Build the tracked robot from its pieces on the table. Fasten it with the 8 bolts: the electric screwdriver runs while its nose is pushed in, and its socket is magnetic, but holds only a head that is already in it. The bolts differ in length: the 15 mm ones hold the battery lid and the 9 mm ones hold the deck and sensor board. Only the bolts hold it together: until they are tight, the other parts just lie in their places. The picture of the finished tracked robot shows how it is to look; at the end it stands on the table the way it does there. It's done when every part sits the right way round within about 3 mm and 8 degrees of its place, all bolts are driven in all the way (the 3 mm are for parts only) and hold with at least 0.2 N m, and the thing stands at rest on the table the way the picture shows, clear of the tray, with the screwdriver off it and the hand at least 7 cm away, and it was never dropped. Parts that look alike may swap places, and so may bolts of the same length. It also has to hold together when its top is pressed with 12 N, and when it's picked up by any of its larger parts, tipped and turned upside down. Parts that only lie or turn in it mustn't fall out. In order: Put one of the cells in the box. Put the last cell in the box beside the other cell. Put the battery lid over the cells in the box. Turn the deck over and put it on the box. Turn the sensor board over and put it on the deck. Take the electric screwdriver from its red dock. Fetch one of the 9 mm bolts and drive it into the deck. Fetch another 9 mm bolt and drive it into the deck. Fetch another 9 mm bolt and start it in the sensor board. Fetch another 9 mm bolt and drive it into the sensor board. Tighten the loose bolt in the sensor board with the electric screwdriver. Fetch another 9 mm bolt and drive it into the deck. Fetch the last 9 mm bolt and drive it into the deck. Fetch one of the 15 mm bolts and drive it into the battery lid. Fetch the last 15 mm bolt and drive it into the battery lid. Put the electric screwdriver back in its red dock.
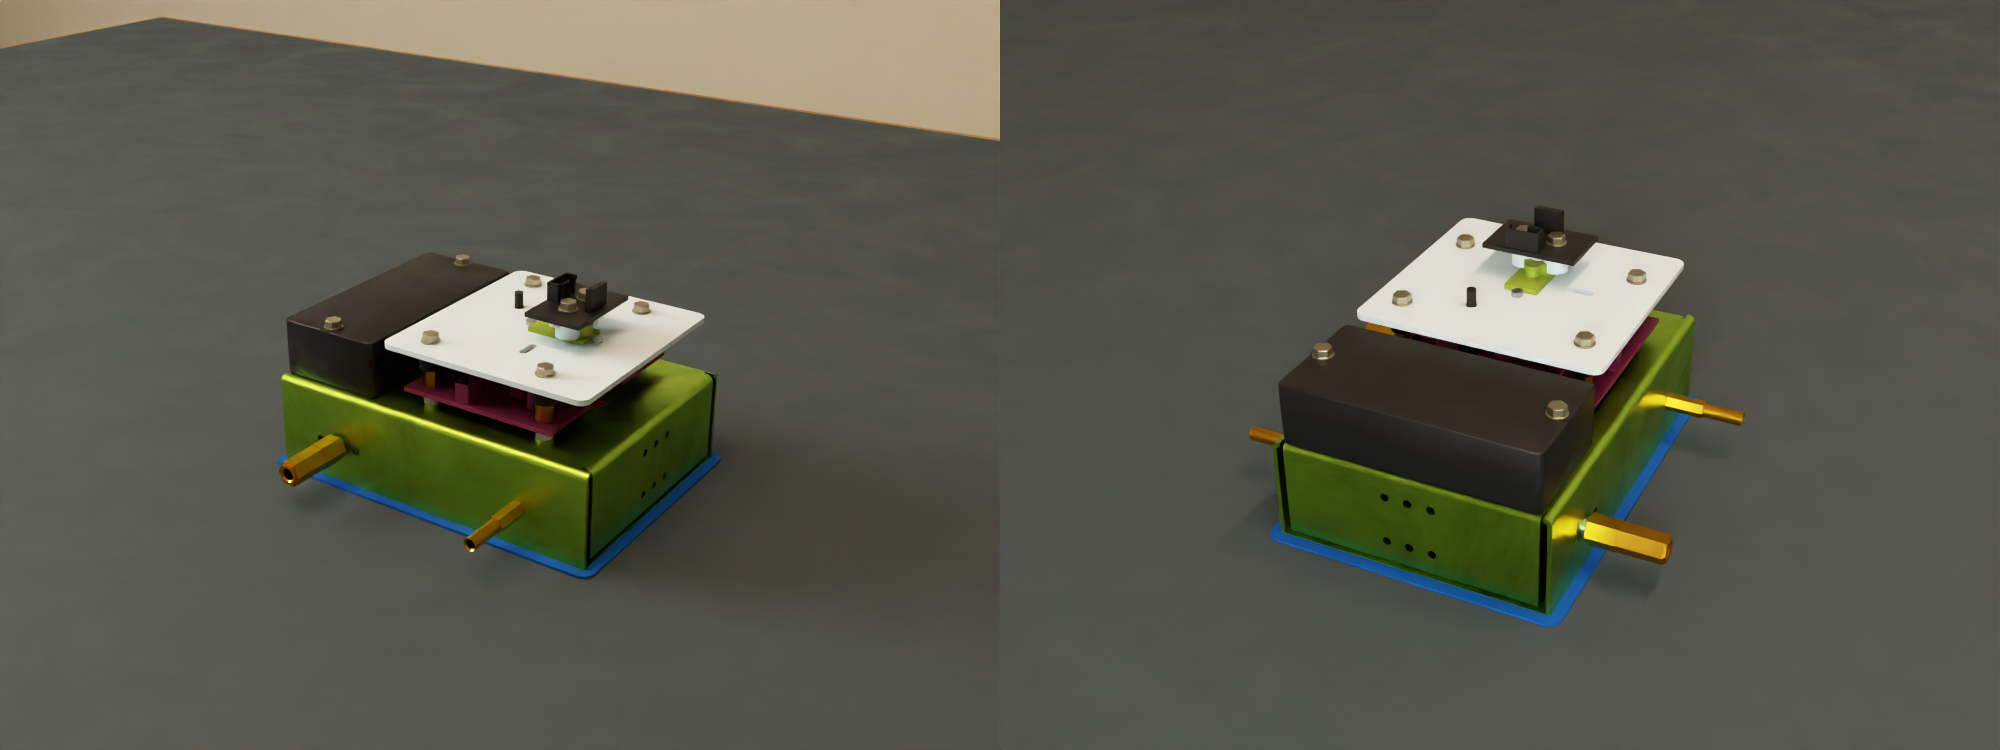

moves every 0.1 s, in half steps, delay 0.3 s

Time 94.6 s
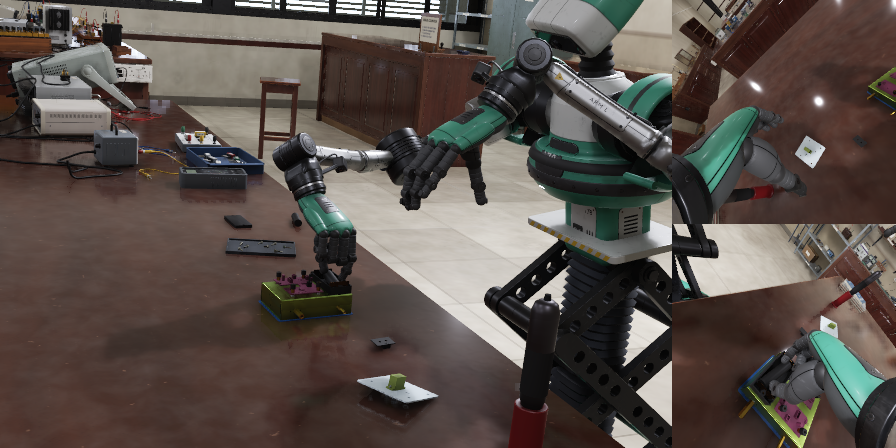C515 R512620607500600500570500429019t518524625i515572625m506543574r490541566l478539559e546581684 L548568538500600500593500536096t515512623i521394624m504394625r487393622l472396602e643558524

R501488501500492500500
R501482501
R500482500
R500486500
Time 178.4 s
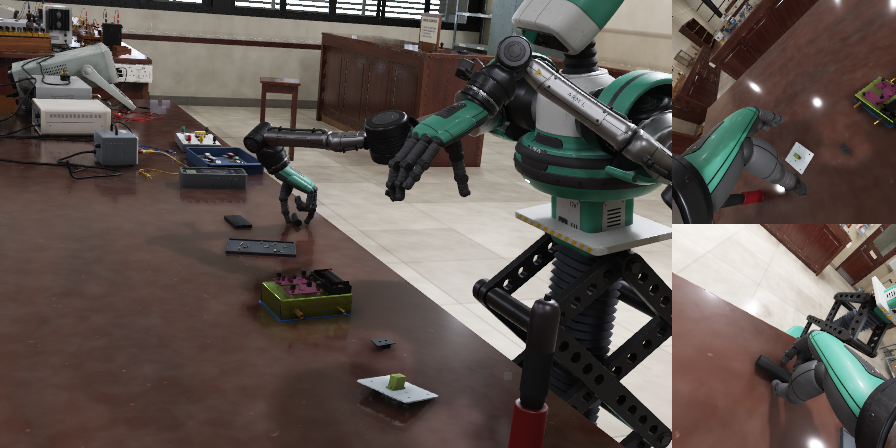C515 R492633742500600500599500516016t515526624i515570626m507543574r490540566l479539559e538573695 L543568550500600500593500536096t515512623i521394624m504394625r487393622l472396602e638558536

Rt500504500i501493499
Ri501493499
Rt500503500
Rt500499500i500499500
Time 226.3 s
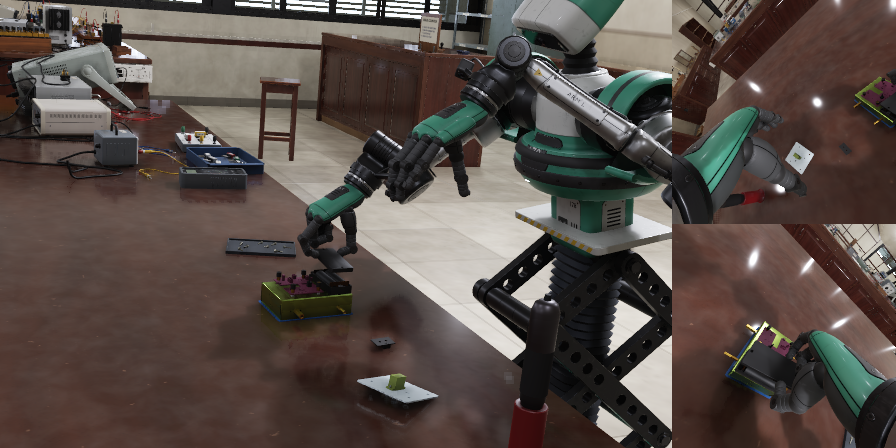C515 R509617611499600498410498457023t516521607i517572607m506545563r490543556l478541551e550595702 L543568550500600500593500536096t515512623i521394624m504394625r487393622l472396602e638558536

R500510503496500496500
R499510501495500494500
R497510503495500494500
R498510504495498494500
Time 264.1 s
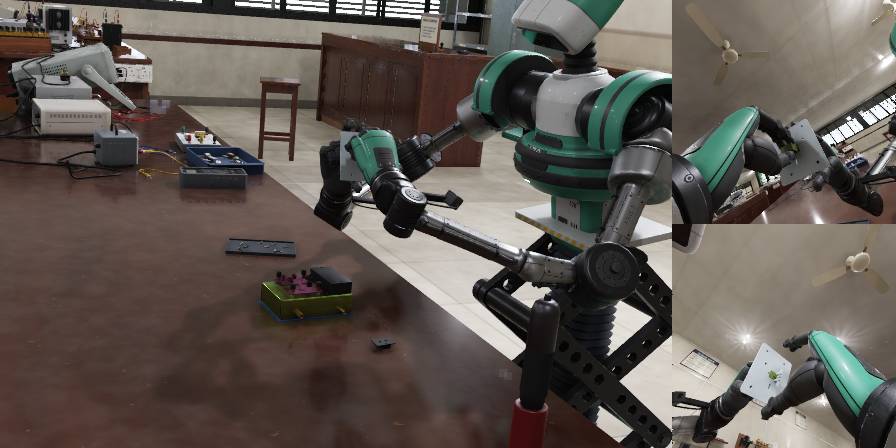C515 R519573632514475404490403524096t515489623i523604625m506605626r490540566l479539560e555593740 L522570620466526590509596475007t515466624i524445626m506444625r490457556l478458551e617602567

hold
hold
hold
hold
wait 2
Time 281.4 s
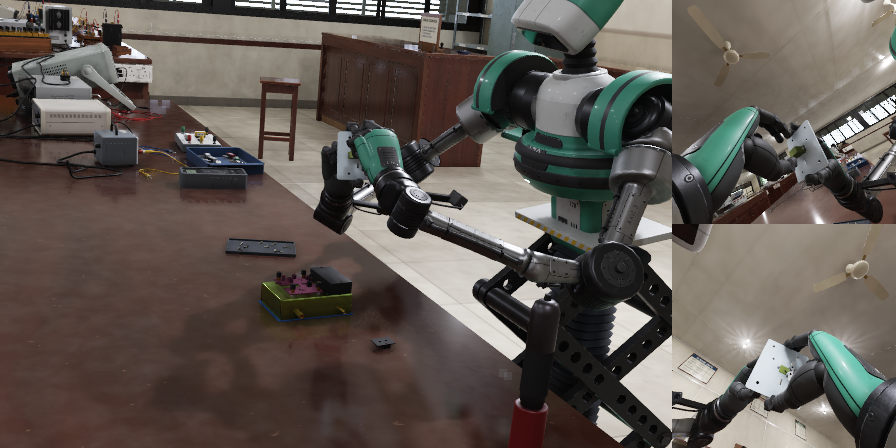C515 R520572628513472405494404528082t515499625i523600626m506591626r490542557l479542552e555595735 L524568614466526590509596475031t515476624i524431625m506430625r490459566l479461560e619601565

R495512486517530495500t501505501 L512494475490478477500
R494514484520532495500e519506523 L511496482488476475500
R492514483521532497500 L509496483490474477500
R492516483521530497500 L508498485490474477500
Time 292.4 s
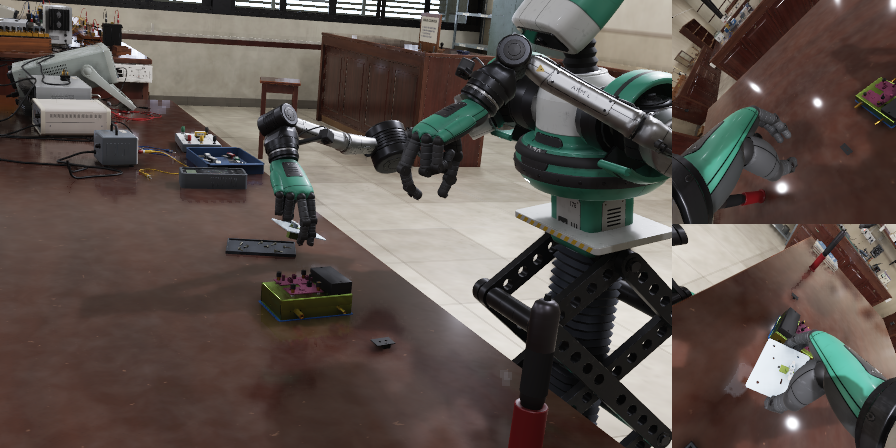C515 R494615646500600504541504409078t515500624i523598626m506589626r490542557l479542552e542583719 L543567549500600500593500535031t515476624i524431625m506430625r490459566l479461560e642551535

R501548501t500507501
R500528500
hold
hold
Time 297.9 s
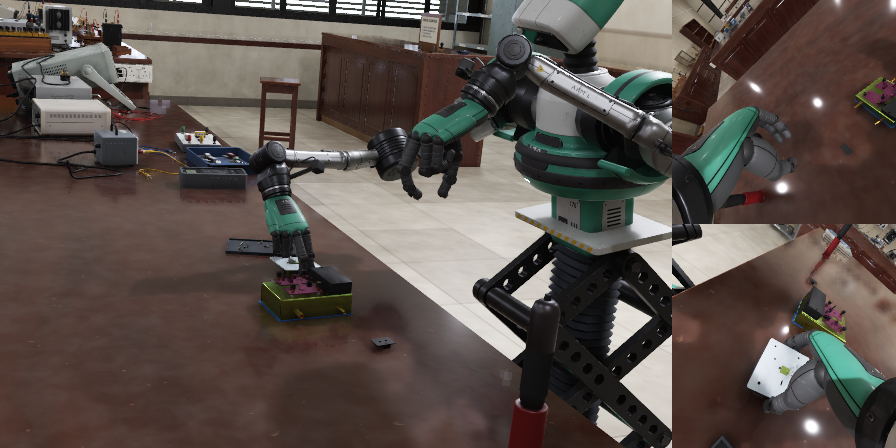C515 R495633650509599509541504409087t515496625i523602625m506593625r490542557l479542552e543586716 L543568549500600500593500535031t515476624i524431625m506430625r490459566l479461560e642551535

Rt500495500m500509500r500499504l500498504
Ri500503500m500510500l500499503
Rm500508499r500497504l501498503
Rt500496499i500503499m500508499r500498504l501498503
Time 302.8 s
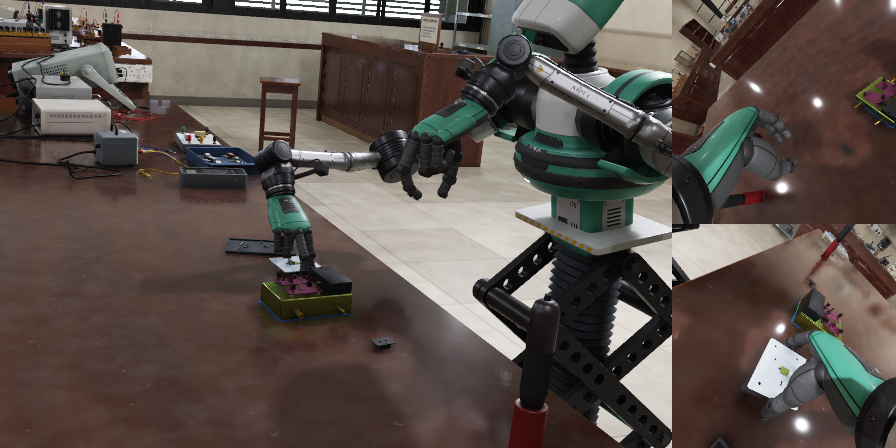C515 R495632649502600504541503409096t515488623i523605624m506605625r490540566l479539559e544587719 L543568549500600500594500535031t515476624i524431625m506430625r490459566l479461560e642551535

R500500500487498518500
R500500500490498515500
R500500500495500510500
R500500500498500504500
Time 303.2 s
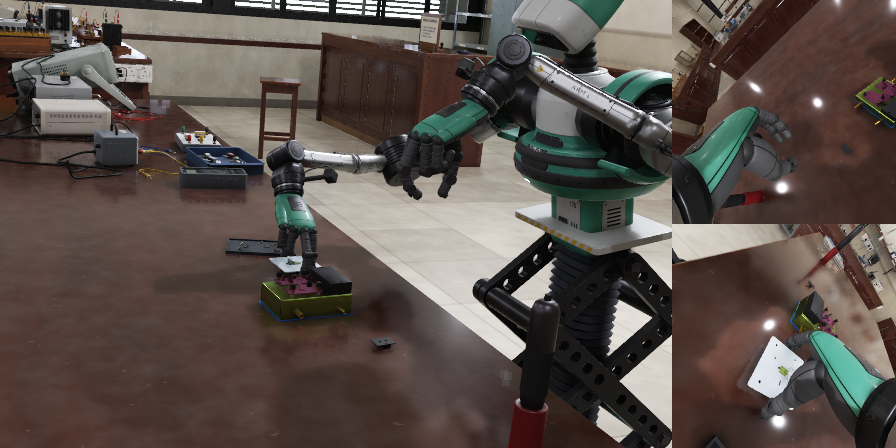C515 R494632649487599495543501410096t515488623i523605624m507605625r490540566l479539559e548590726 L543568549500600500594500535031t515476624i524431625m506430625r490459566l479461560e642551535

hold
hold
hold
Rt500504501i500492501m500495500
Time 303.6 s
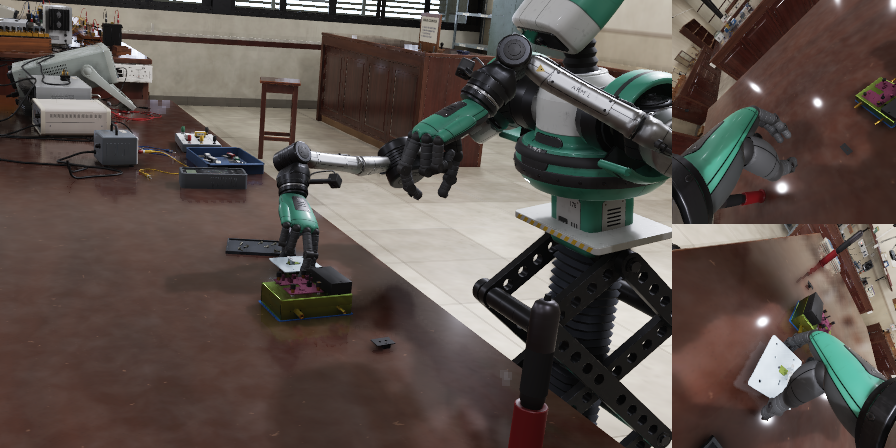C515 R494632649481598491544500410096t515488623i523605624m507605625r490540566l479539559e550592729 L543568549500600500593500535031t515476624i524431625m506430625r490459566l479461560e642551535

Rt500510501m500489500
Rt500508501i500493501m500488500
Rt500505500i500495500m500495500
Rt499500500i500499500
Rt500506501i500498500m500499500r500500499
Rt500508501m500498500r500500497l500500497
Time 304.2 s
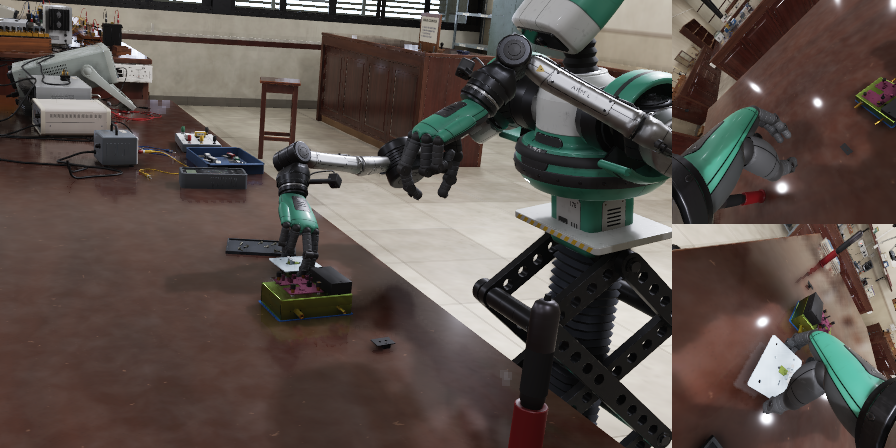C515 R494632649481598491544500410085t516496624i523597625m507596625r490540566l479539559e550592729 L543568549500600500593500535031t515476624i524431625m506430625r490459566l479461560e642551535

Rt501508501i500497501m500497500
Ri500495501m500497500r500500497
Ri500493501m500497500r500500497l501501498
Rl501501498
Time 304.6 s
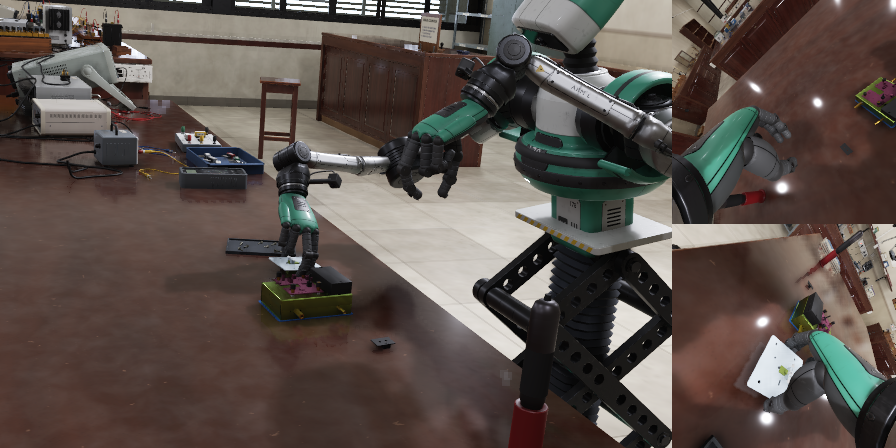C515 R494632649481598491544500410083t515498625i524596625m507594625r490540565l479539559e550592729 L543568549500600500593500535031t515476624i524431625m506430625r490459566l479461560e642551535

Rt500506501r500500497l500501498
Ri499495501r500501498l500500498
Rr500501498l500501498
hold
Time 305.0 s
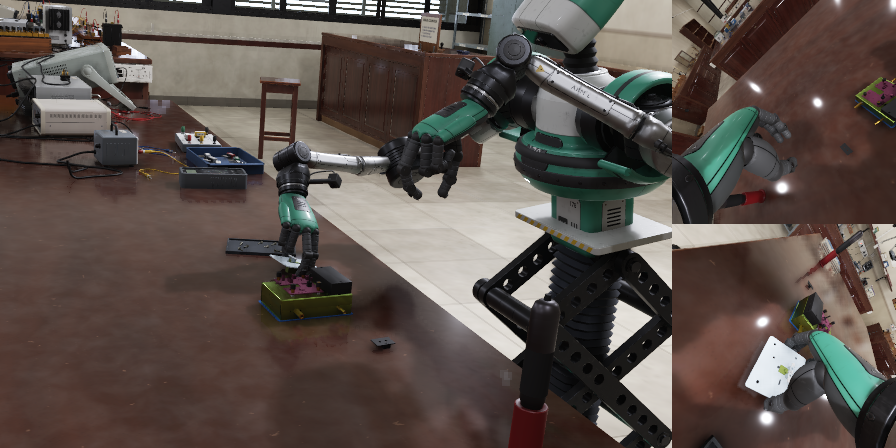C515 R494632649481598491544500410080t515498625i524595625m507592625r490540561l479540555e550592729 L543568549500600500593500535031t515476624i524431625m506430625r490459566l479461560e642551535

Rr500501499
hold
hold
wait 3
Rt501507500
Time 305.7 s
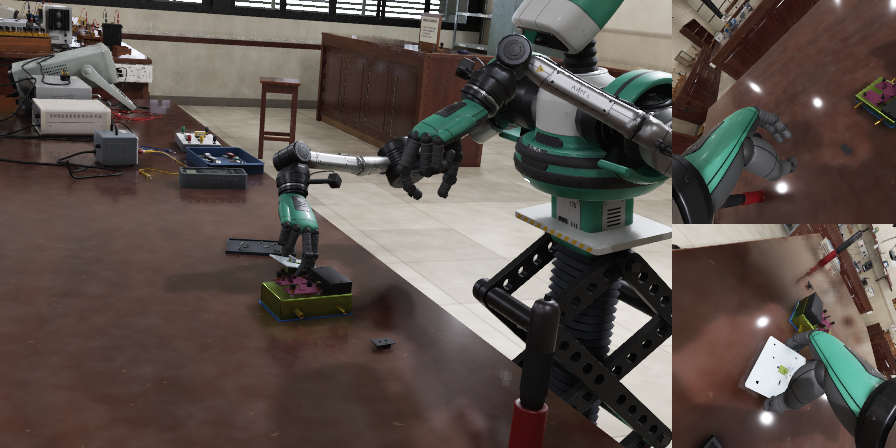C515 R494632649481598491544500410080t515498625i523596625m507592625r490542558l479541553e550592729 L543568549500600500593500535031t515476624i524431625m506430625r490459566l479461560e642551535

hold
hold
Rt501506501
hold
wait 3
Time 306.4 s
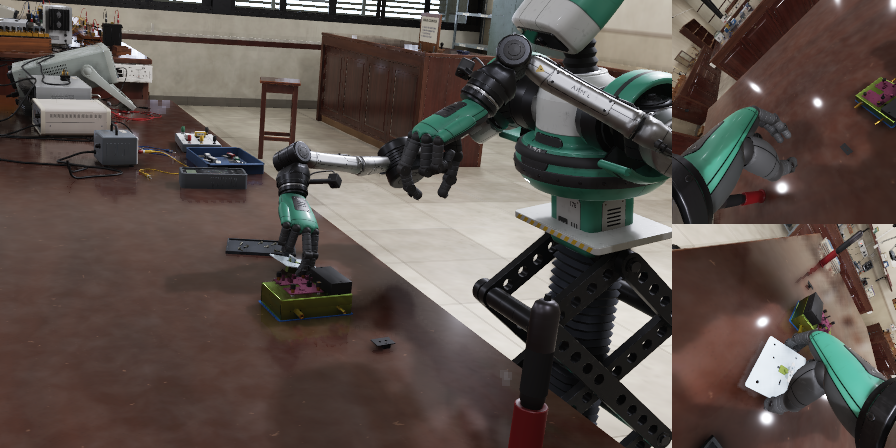C515 R494632649481598491544500410080t516499624i523596625m507592625r490542558l479541553e550592729 L543568549500600500593500535031t515476624i524431625m506430625r490459566l479461560e642551535

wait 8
Rt500507501
hold
hold
hold
R501496501
R501486501
R500476500
R499470499501500499500
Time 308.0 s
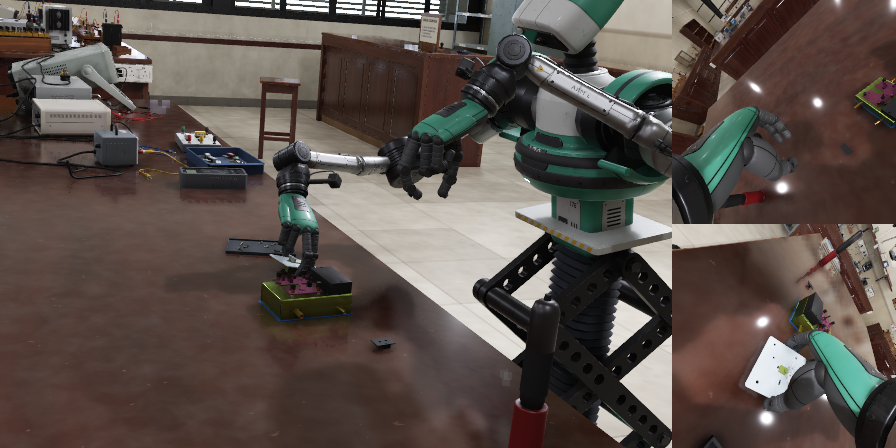C515 R494632649481598491544500410080t515499625i523596626m507592625r490542558l479541553e550592729 L543568549500600500593500535031t515476624i524431625m506430625r490459566l479461560e642551535

R497468497502500496500
R495462494507502490500
R492454491512504486500
R493450487515504484500
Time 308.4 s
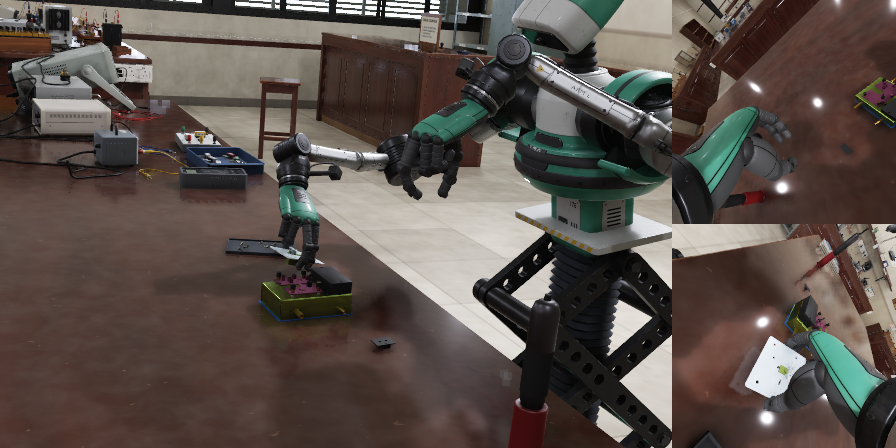C515 R494627649482598492544500410080t515499625i523596626m507592625r490542558l479541553e549591729 L543567549500600500593500535031t515476624i524431625m506430625r490459566l479461560e642551535

R493452487515504484500
R493458487513502485500
R495468491510502488500
R496482496
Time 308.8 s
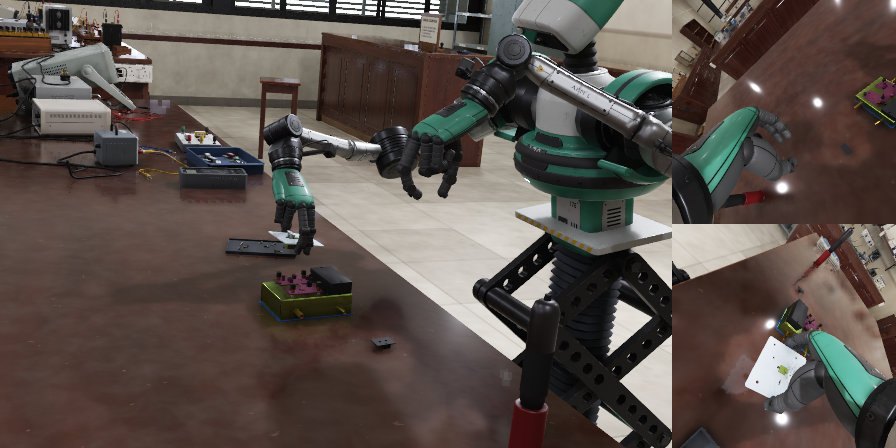C515 R492617647494600502541504409080t515499625i523596626m507592625r490542558l479541553e543584721 L543568549500600500593500536031t515476624i524431625m506430625r490459566l479461560e642551535

hold
hold
hold
hold
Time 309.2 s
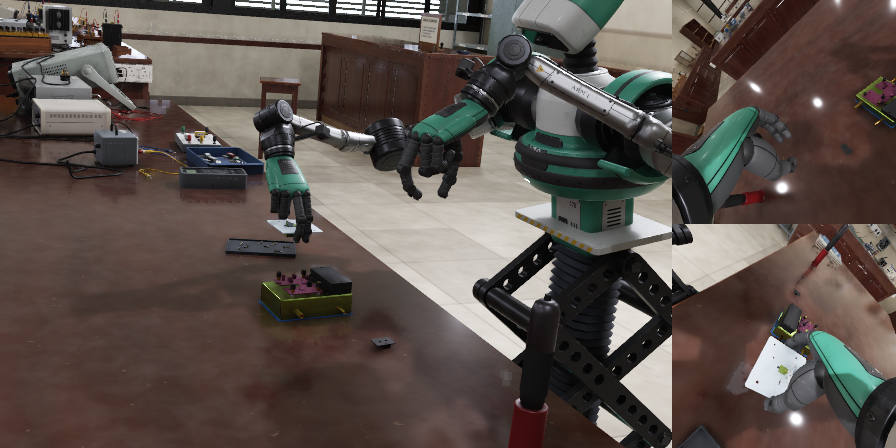C515 R492613646499600506541506409080t515499625i523596626m507592625r490542558l479541553e540580716 L543568549500600500593500535031t515476624i524431625m506430625r490459566l479461560e642551535

R500498500 L500498500
L500496500
R500496500e491512505 L501496501e493514498
Re487524507 Le487526495
R501500501e486534505 L500500500e482534495
Re484532504 Le479532495
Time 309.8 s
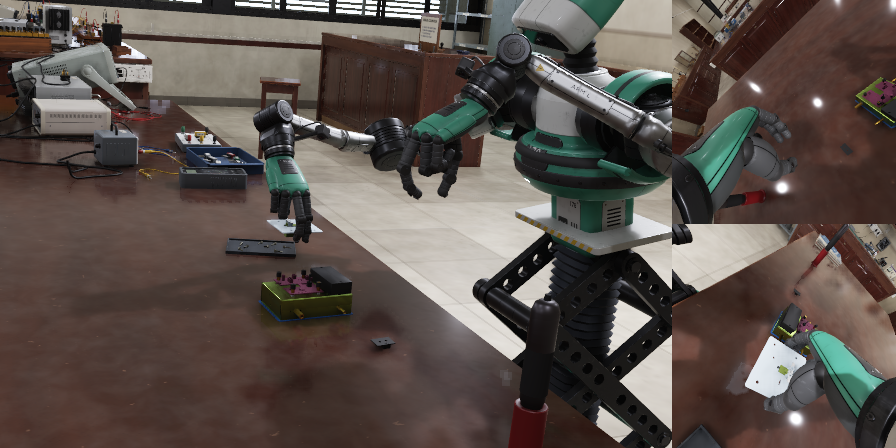C515 R492612646499600506541506409080t515499625i523596626m507592625r490542558l479541553e539581716 L543567550500600500593500535031t515476624i524431625m506430625r490459566l479461560e641551535

Re482536501 Le478536493
Re479538501 Le475538493
R500496500e480536499 Le473538495
Re480534499 L500500500e473536495
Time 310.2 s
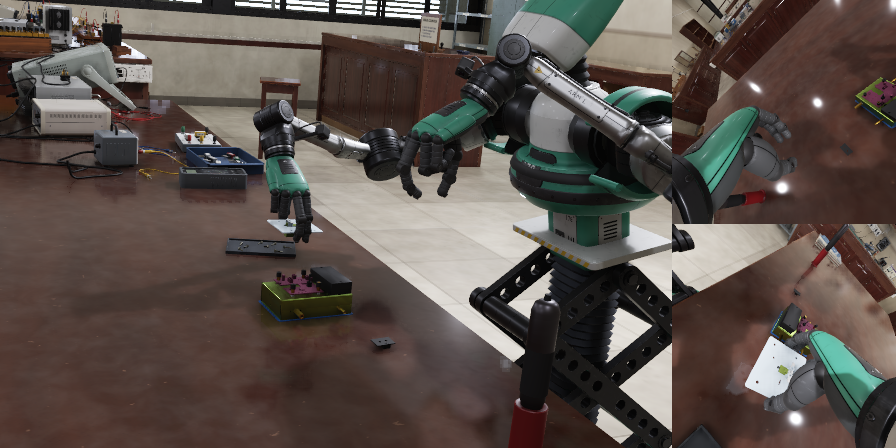C515 R492613646499600506541506409080t515499625i523596626m507592625r490542558l479541553e537586717 L543567550500600500594500535031t515476624i524431625m506430625r490459566l479461560e638557534

R500498500e482530498 Le475532496
Re486528497 Le477528496
R500500500 L501498501e482520498
L500502500
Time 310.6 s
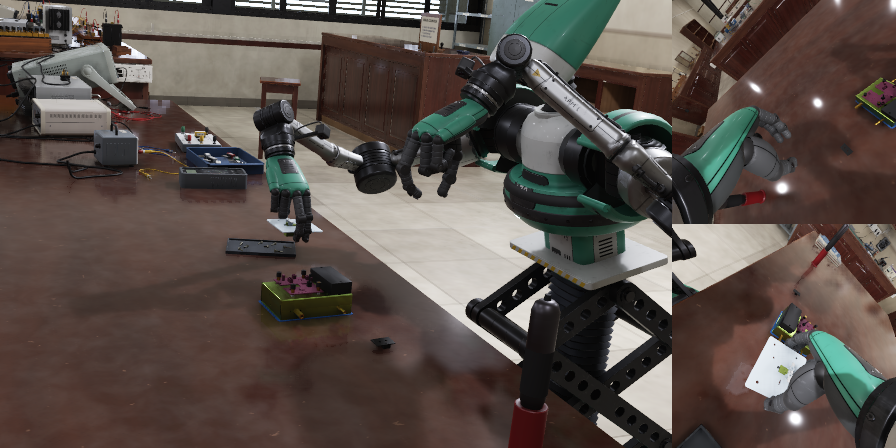C515 R492613646499600506541506409080t515499625i523596626m507592625r490542558l479541553e532596718 L543568549500600500593500535031t515476624i524431625m506430625r490459566l479461560e632567532

L500502500
hold
hold
hold
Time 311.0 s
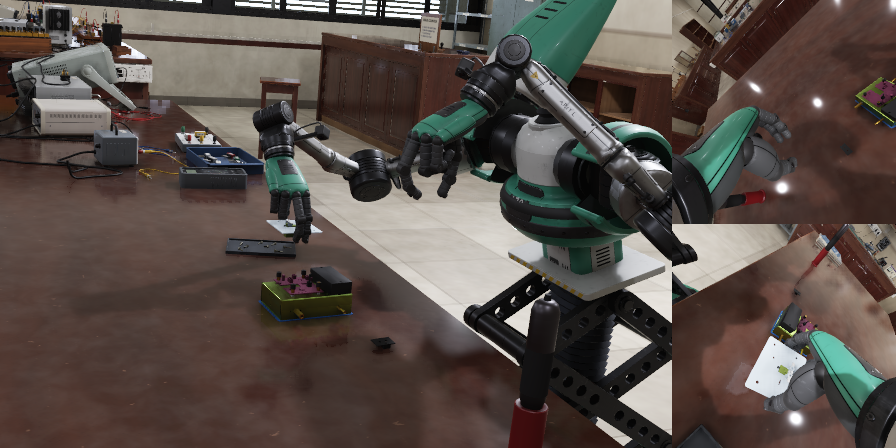C515 R491612646499600506541506409080t515499625i523596626m507592625r490542558l479541553e531598717 L543567549500600500594500535031t515476624i524431625m506430625r490459566l479461560e630569532

L500500500
hold
hold
hold
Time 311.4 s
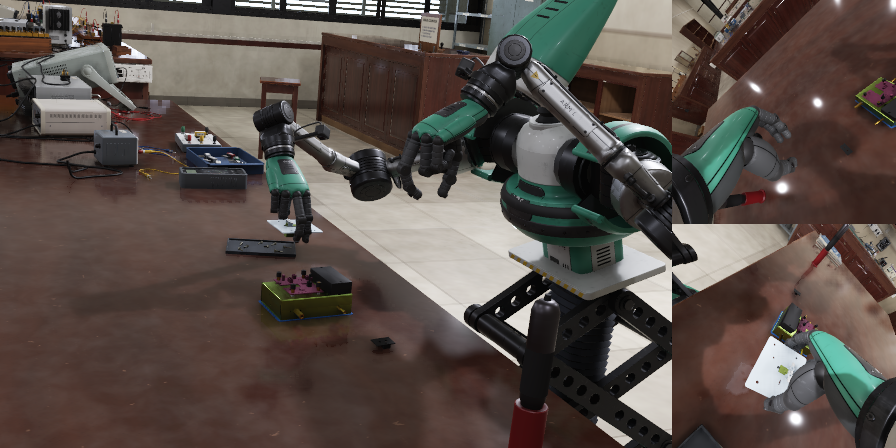C515 R492613646499600506541506409080t515499625i523596626m507592625r490542558l479541553e531598717 L543568549500600500594500535031t515476624i524431625m506430625r490459566l479461560e630569532

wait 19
Rt501506500
hold
Rt501506501
hold
hold
Rm499500500
hold
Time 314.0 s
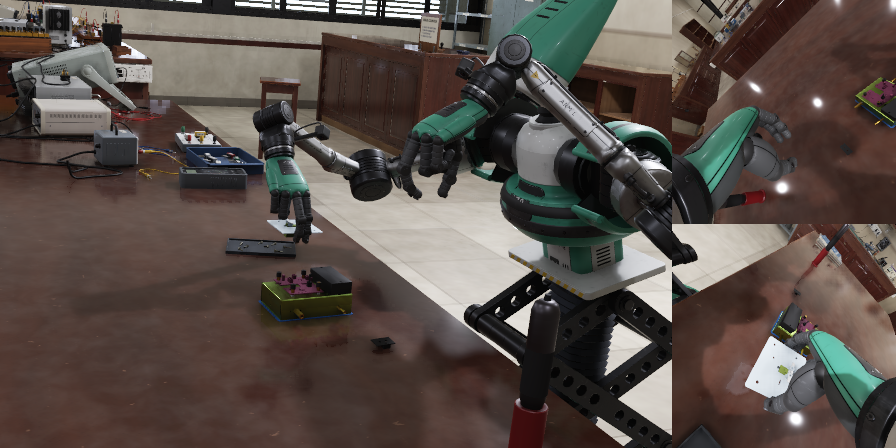C515 R492613646499600506541506409080t516499624i523596626m507591625r490542558l479541553e531599717 L543567549500600500594500535031t515476624i524431625m506430625r490459566l479461560e630569532

R502492490i500496500m500499500
R504482477
R505474455
R505470432501500499500
R508474414
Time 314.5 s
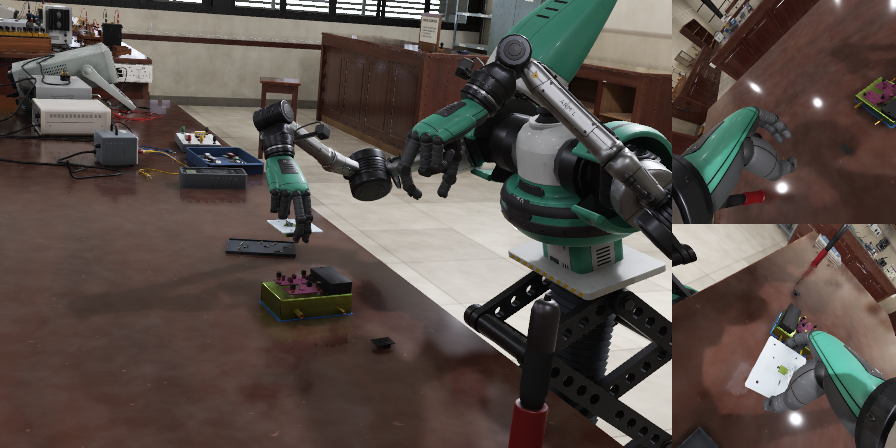C515 R492612644499600506541506409080t516499625i523596625m506591625r490542558l479541553e531598716 L543567550500600500594500535031t515476624i524431625m506430625r490459566l479461560e630569532

R506486404
R507498401500500500500
R507506398e498464431
R508518403500500500500
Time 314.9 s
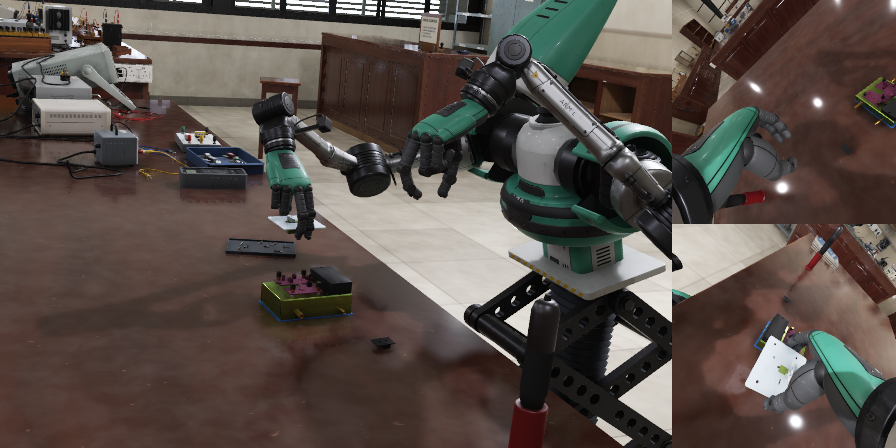C515 R493607627500600507541507409079t516499625i524596625m506591625r490542558l479541553e528592701 L543567549500600500593500535031t515476624i524431625m506430625r490459566l479461560e630569532

R506530412i499495501
R506532429
R506528454
R505518476
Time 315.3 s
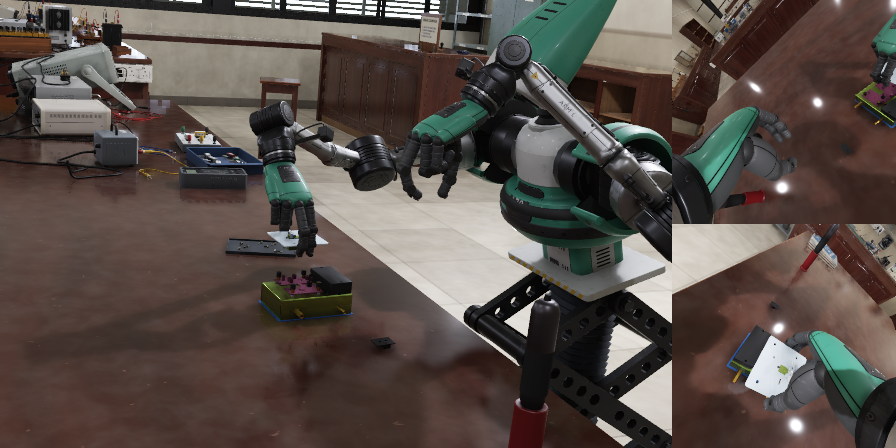C515 R494609608501600508541507409079t516499625i524596625m506591625r490542558l479541553e529586689 L543568549500600500593500535031t515476624i524431625m506430625r490459566l479461560e629570532

hold
Rt500505500
Ri500495501
hold
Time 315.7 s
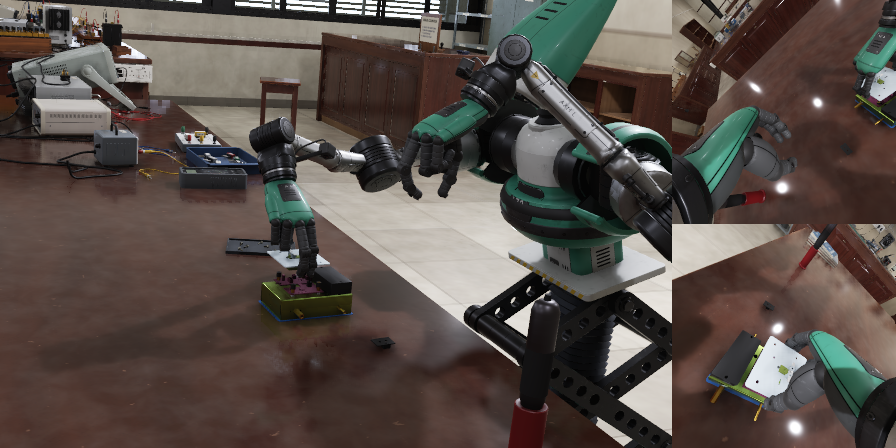C515 R495614600501600508541507409079t516499625i523596625m506591625r490542558l479541553e532585680 L543567549500600500594500535031t515476624i524431625m506430625r490459566l479461560e629570532

R500500500i500496501
hold
hold
hold
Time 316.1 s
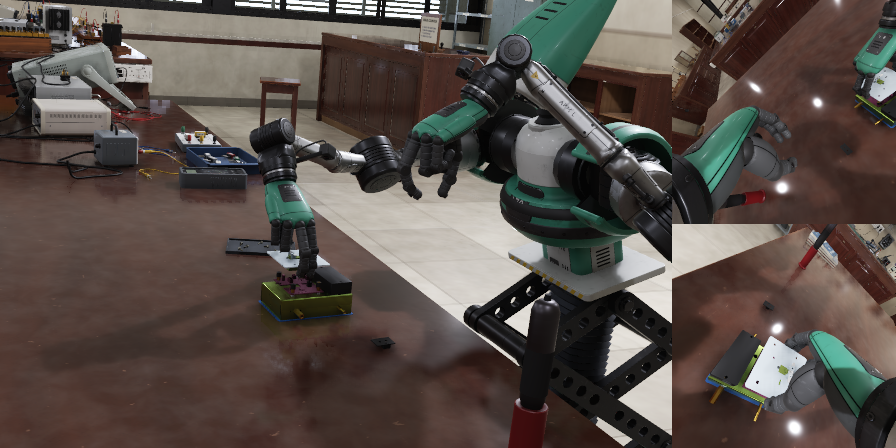C515 R495615600500600508541507409079t516499624i523595625m506591625r490542558l479541553e531585680 L543567549500600500594500535031t515476624i524431625m506430625r490459566l479461560e629570532

Rt500505501
hold
hold
hold
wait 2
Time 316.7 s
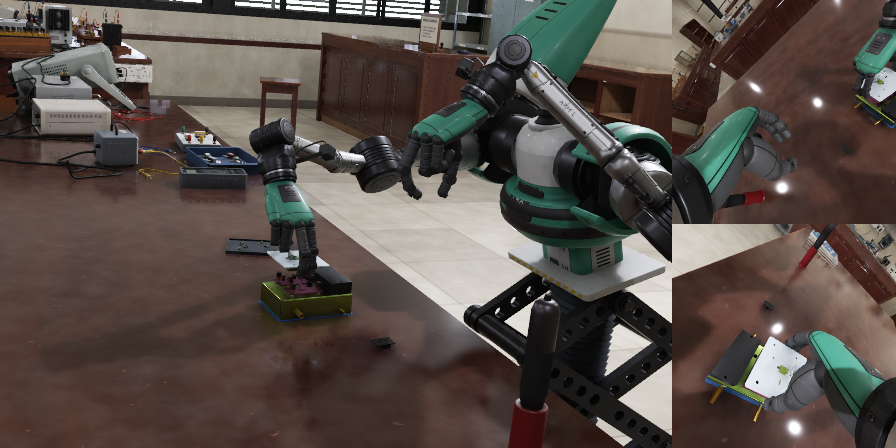C515 R495615600500600508541507409080t515499625i523596625m506591625r490542558l479541553e532585680 L543567549500600500594500535031t515476624i524431625m506430625r490459566l479461560e629570532

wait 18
R500504500
R501514499500502497500
R501524499
R500526500
R501520501
R501510501
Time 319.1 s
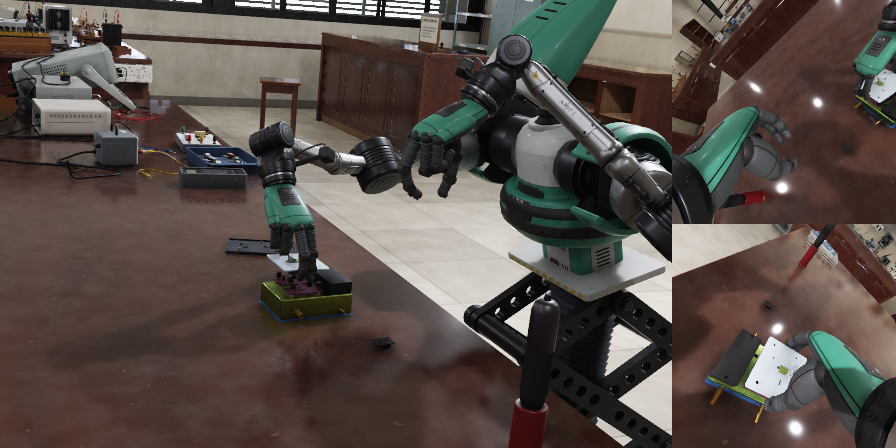C515 R495617599502600508540506409080t515499625i523596625m506591625r490542558l479541553e532586680 L543567549500600500594500535031t515476624i524431625m506430625r490459566l479461560e629570532

hold
hold
R500498500
hold
